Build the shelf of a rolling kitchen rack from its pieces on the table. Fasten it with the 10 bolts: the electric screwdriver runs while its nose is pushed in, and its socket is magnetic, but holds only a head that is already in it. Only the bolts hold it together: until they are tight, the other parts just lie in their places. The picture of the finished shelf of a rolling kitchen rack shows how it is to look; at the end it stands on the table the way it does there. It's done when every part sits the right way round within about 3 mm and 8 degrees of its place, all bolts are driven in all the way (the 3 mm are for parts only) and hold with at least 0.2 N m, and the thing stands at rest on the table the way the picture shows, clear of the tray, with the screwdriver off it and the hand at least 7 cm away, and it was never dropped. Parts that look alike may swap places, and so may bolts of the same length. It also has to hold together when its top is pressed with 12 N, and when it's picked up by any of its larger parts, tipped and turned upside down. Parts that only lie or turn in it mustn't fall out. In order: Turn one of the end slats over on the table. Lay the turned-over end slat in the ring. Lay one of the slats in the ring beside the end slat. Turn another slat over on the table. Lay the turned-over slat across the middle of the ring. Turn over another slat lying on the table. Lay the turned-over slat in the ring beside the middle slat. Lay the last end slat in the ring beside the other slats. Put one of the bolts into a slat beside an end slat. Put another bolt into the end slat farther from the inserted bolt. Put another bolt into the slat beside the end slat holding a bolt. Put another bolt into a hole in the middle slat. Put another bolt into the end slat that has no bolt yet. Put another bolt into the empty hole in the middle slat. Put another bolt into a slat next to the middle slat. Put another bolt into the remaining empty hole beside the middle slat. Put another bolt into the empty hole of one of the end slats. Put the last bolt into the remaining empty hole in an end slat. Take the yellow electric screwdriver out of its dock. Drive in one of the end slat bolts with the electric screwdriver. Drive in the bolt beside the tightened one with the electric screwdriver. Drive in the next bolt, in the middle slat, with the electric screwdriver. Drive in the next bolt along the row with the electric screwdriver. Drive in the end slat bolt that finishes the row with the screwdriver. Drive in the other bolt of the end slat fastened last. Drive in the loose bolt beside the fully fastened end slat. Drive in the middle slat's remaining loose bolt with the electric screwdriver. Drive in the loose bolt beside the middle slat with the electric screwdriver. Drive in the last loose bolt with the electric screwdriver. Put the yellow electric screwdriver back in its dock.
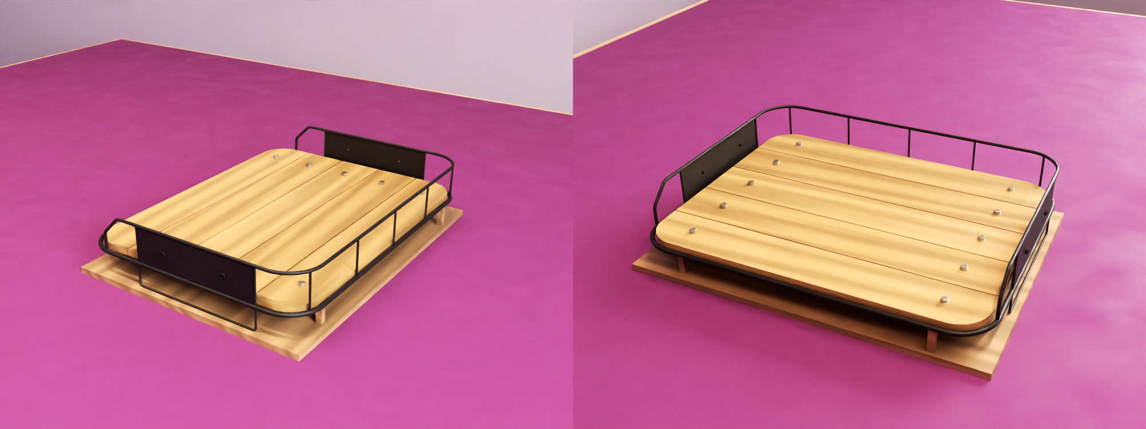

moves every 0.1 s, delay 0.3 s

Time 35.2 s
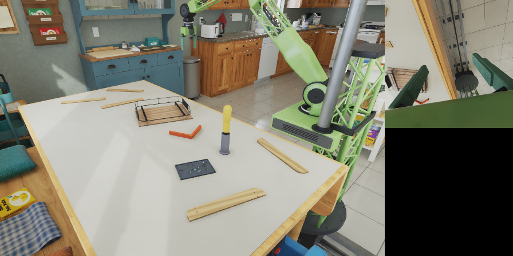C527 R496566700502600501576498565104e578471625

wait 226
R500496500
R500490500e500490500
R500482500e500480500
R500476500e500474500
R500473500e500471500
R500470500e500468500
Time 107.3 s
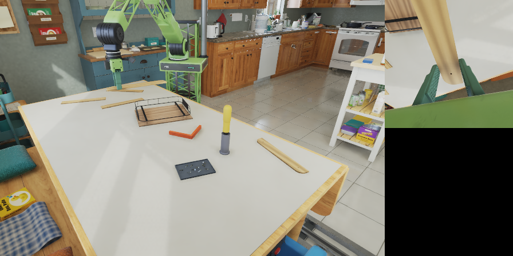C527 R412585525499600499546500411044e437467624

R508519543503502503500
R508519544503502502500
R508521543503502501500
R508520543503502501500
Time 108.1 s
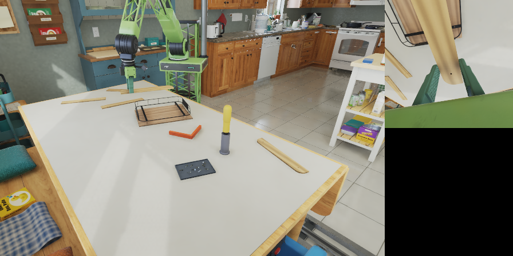C527 R419602560492600505540508409044e441454633

R508522543502501500500
R509520544502501500500
R509520542
R509520537502500499500
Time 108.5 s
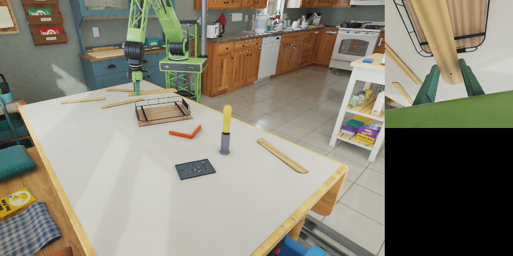C527 R422612579492599507539510408044e442452636

R506521525
R503522512
R501518504
R500511501
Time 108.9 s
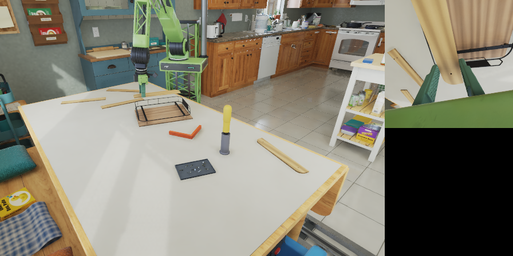C527 R425621595492599509539511409044e441452635

R500505500
hold
hold
hold
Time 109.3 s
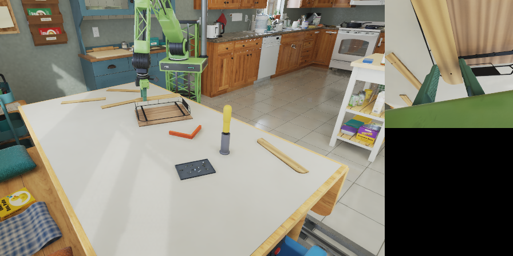C527 R426626596492599509539511409044e440456632

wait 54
R501502501500501500500
R502505502500502499500
R502509503501502499500
R502513504501502499500
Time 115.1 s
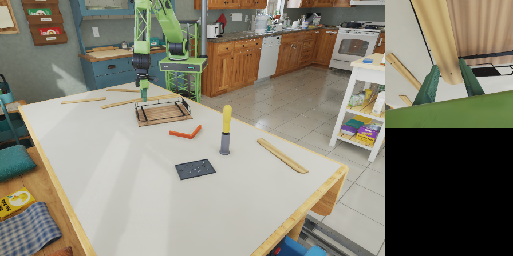C527 R426627595492599509539511409044e440456632

R502516503
R501516502
R500514502
R500510501
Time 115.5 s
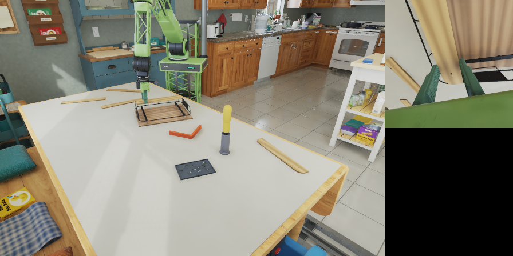C527 R427631597494599510536512408044e440459630

R500506501
R500503501
hold
hold
